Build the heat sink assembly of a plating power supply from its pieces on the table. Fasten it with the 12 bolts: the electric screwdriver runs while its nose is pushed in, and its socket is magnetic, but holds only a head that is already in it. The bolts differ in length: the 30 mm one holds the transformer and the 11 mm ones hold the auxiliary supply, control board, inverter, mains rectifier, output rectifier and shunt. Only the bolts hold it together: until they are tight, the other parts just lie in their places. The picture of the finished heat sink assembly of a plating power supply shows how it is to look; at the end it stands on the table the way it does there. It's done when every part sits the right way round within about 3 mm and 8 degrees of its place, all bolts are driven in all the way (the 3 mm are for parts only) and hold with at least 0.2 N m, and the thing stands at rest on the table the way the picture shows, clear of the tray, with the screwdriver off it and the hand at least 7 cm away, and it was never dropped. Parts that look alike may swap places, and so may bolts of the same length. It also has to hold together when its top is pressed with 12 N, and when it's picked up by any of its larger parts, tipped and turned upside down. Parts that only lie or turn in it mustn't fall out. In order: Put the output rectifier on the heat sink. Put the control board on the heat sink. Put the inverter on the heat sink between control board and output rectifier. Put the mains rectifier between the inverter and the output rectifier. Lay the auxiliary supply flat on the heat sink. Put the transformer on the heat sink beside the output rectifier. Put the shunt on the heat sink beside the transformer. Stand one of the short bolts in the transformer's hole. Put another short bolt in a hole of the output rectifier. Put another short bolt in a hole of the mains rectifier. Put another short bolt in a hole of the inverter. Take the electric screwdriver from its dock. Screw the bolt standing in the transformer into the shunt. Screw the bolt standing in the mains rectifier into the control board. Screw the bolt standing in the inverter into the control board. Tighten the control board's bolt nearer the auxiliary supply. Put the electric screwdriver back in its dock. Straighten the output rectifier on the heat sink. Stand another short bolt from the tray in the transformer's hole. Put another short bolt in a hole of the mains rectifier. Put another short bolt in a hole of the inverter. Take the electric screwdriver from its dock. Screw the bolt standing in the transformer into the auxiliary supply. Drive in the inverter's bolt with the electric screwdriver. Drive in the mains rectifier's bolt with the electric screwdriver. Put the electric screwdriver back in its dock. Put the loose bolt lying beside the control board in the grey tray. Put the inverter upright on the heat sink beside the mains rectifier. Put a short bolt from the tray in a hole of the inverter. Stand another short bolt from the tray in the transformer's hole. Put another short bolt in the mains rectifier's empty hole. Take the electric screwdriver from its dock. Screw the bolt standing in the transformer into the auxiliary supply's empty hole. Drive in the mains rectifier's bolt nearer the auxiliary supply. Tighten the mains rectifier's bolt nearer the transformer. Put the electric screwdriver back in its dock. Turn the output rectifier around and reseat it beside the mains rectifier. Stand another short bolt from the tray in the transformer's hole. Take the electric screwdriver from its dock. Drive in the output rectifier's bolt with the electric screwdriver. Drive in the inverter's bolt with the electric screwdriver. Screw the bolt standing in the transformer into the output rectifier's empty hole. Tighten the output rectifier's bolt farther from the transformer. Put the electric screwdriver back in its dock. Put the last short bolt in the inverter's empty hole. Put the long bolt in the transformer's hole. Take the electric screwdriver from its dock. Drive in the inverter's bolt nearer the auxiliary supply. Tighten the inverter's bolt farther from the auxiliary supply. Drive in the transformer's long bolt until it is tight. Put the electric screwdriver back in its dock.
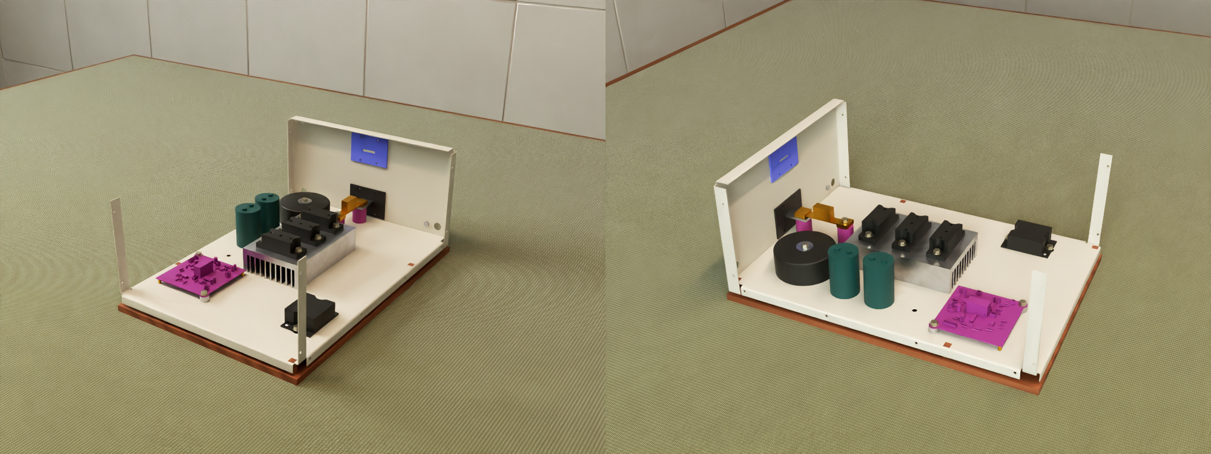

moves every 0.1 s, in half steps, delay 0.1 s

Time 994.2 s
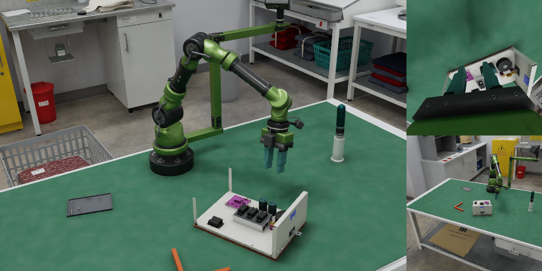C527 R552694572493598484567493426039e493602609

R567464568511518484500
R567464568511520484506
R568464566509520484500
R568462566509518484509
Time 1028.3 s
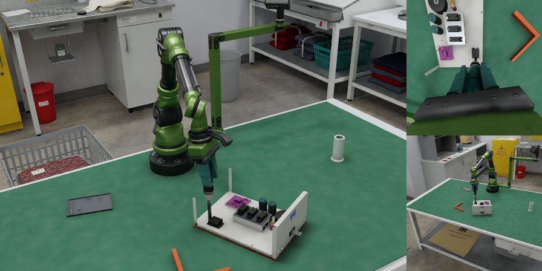C527 R500682536514599494456501410031e471596609

R502502499
R502502501
R501500502
hold
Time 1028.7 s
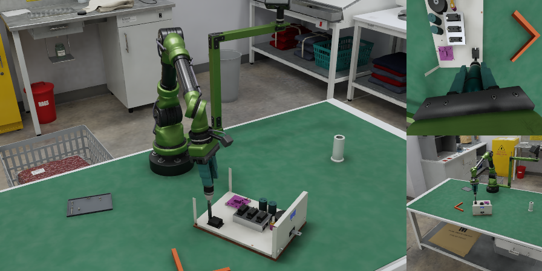C527 R500682536514599494456501410031e472596609

R501500502
R499502502
R498502501
hold
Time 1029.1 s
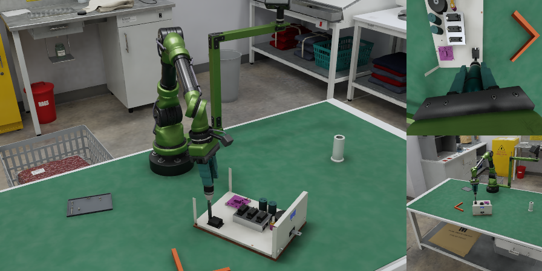C527 R500682537514599493456500410031e471596610

R498504499
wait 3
R500504500
hold
hold
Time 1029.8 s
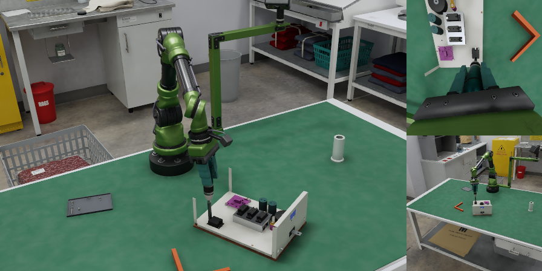C527 R500682536514599494456501410031e471596609

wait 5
R500506500
R500512500
R500514500
R499514502
R499514502
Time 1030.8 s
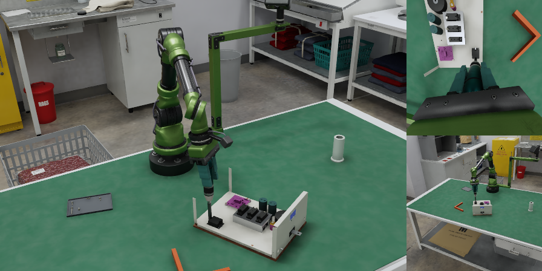C527 R500683536514599494456501410031e472596609

hold
hold
hold
hold
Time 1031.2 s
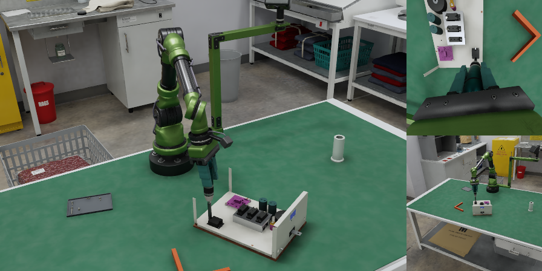C527 R500683536514599494456501410031e472596609

hold
hold
hold
hold
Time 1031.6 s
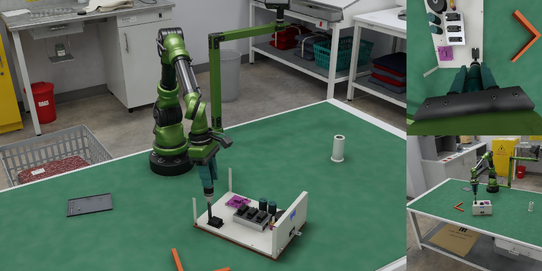C527 R500683536514599494456501410031e472596609

hold
hold
R500512500
hold
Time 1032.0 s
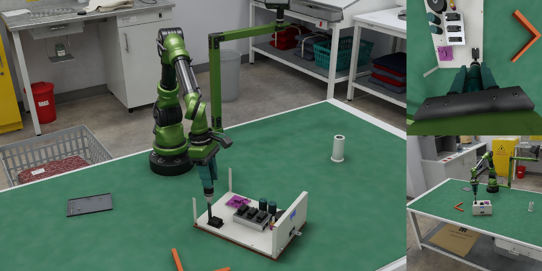C527 R500683536514599494456501410031e472596609

R499512502
R499512502
hold
hold
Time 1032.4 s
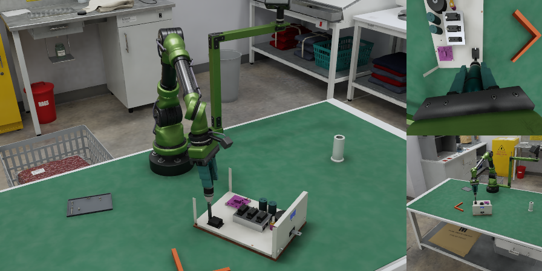C527 R500684536514599494456501410031e472596609

hold
R500512500
hold
R499512502
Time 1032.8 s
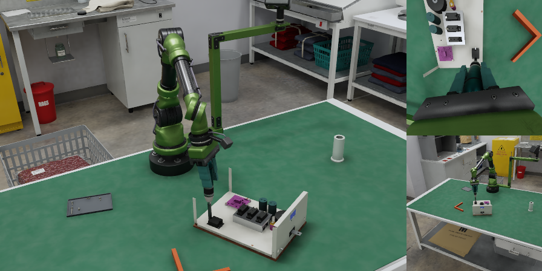C527 R500684536514599494456501410031e472596609

hold
hold
hold
hold
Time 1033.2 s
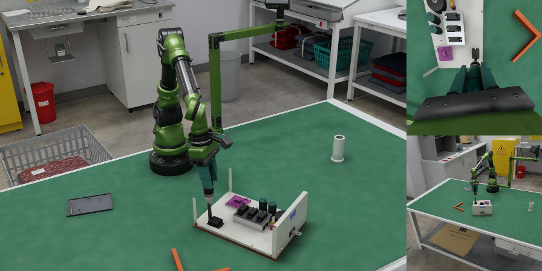C527 R500684536514599494456501410031e472596609

hold
hold
hold
hold
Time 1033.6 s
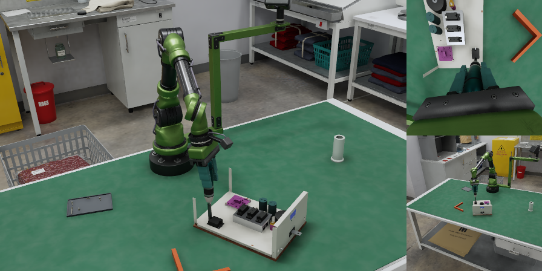C527 R500684536514599494456501410031e472596609

hold
hold
hold
hold
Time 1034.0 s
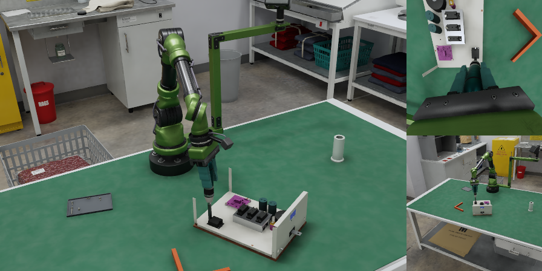C527 R500684536513599494457500410030e472597609

R502508501
R502494501
R499476502
R499478502
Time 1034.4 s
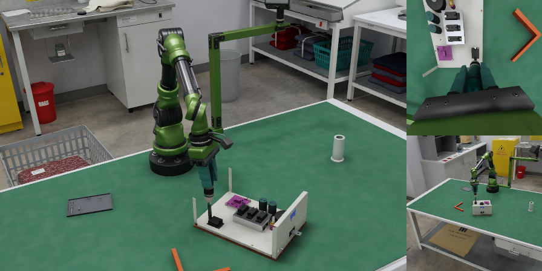C527 R500683536513599494456500410030e472596609

R500486500
hold
hold
hold
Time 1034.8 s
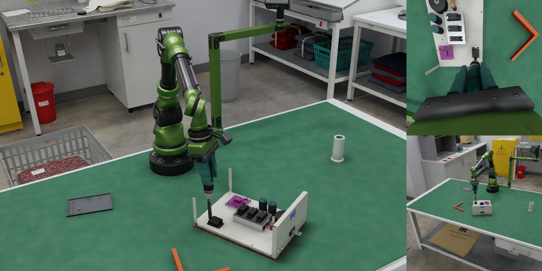C527 R499681537514599494456501410030e471596610

hold
hold
hold
hold
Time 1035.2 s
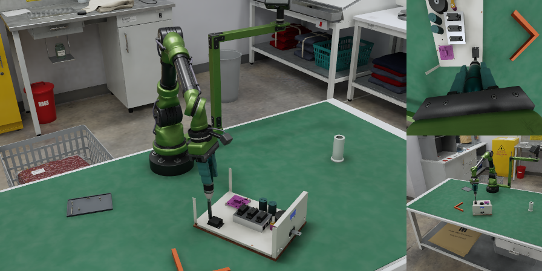C527 R499681537514599494456501410030e471596610

hold
R502498501
hold
R500498500501500498500
hold
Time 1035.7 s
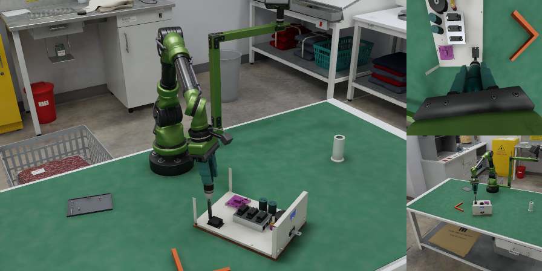C527 R500681537514599494456500410030e471596610

hold
hold
hold
hold
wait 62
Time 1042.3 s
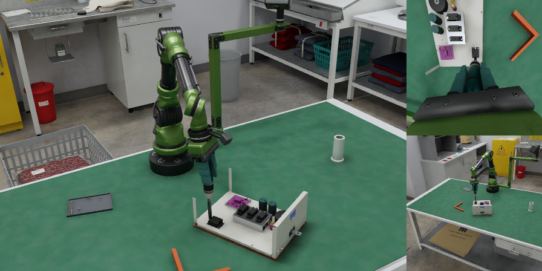C527 R499681537514599494456501410030e471596610

hold
hold
hold
hold
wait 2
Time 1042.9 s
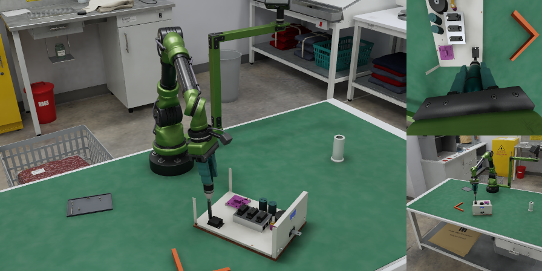C527 R499681537514599494456501410030e471596610

hold
hold
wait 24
R500492500
R502486501
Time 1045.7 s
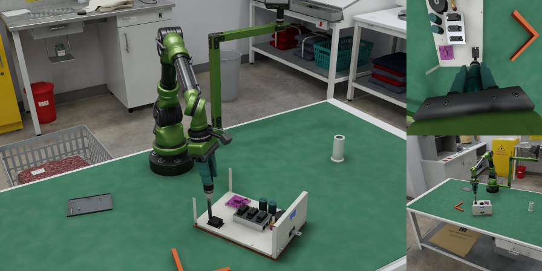C527 R499681537514599494456501410030e471596610

R504482501
R508482502
R519480506
R533478510
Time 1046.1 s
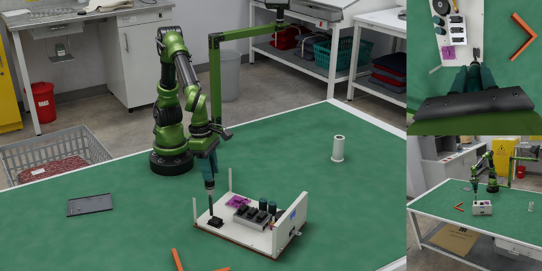C527 R501677537515599494456501410030e471596611

R550476515
R561474520
R566472524
R565470521
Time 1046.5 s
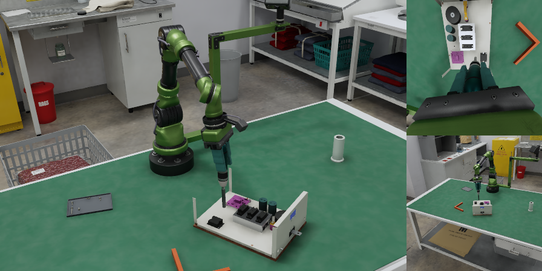C527 R512672541514599494456501410030e472595613

R561472518500502500500
R554478516
R538486512
R523492507
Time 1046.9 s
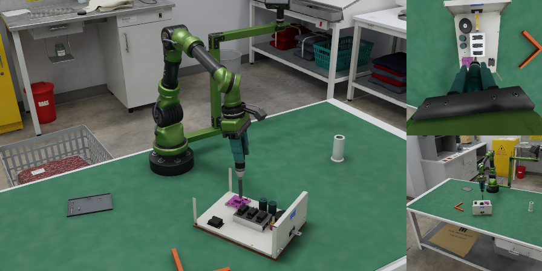C527 R524667545514599494455501411030e475596613

hold
hold
hold
hold
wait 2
